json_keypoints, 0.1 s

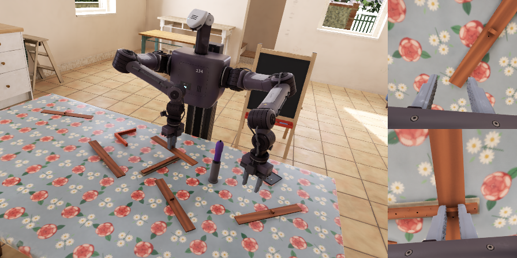R 359 14 71, 0 0 -100, -93 37 0, 17. L 544 441 133, 0 0 -100, 37 93 0, 45. Base. Camera 1414 464 781, -84 -28 -46, -37 92 12
{"right": {"points": [359.3, 14.7, 191.1, 376.0, 7.5, 71.1, 341.9, 20.8, 71.2]}, "left": {"points": [544.7, 441.5, 252.7, 556.2, 471.4, 132.6, 532.0, 411.3, 132.8]}, "base": [0.0, 0.0, 0.000]}

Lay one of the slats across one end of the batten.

{"right": {"points": [350.6, 28.7, 179.6, 359.6, 25.4, 59.6, 341.1, 32.9, 59.6]}, "left": {"points": [544.7, 440.9, 252.7, 556.2, 471.0, 132.7, 532.0, 410.9, 132.8]}}
